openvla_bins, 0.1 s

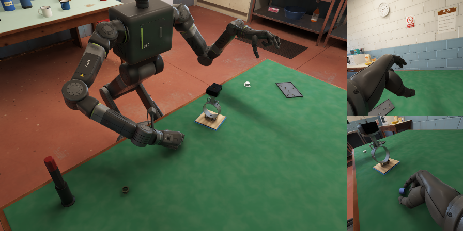R 10 92 1170, 15 8 99, 98 14 -16, 17, tips 15 24 124, 15 69 125, 7 44 74, -10 41 66, -21 39 59. L 444 -308 1224, 28 94 -19, -75 34 56, 80, tips 15 1 124, 24 -94 125, 6 -94 125, -10 -40 66, -21 -39 60. Base. Camera 835, 0 -77 -64

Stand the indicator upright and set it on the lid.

128 128 128 128 128 128 22 128 130 128 128 126 128 128 128 127 128 128 127 128 128 126 128 128 128 128 128 128 213 128 128 128 128 128 128 128 128 128 128 128 128 128 128 128 128 128 128
